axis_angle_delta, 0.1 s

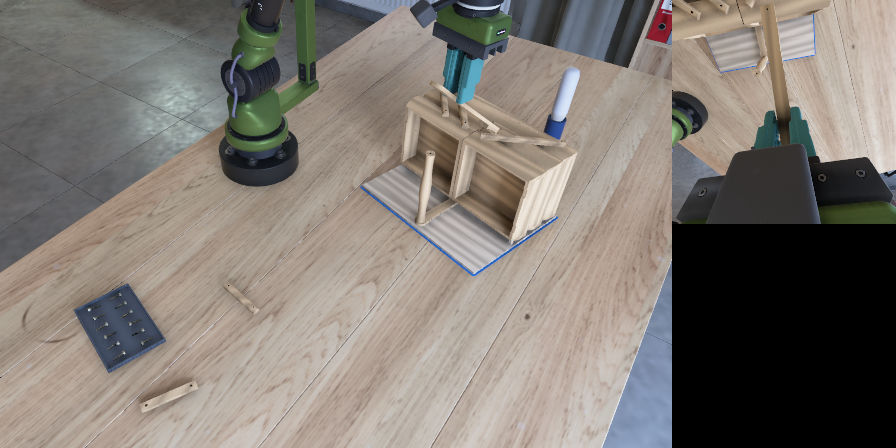R 428 -5 1090, -2 -3 -100, 96 -27 -1, 17. Camera 708 -728 1533, -41 59 -69, 82 57 1

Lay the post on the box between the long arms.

position: -0.7 1.9 -0.1; rotation: 0.96 -0.27 -0.03 9.0; gripper: 1.2
